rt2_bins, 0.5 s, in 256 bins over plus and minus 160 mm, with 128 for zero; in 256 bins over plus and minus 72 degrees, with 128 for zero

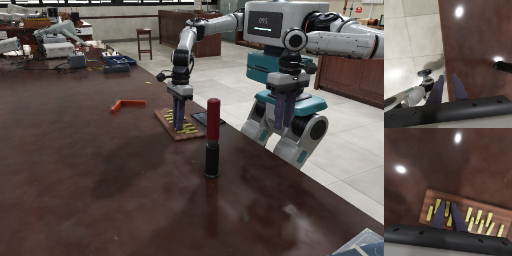R 561 29 30, 8 0 -100, -1 -100 0, 20. L 359 369 120, 0 0 -100, 100 0 0, 27. Base. Camera 1022 988 489, -44 -80 -40, -88 48 0

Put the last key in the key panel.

0 118 83 155 128 129 119 207 128 128 128 128 128 128 201 128 128 128
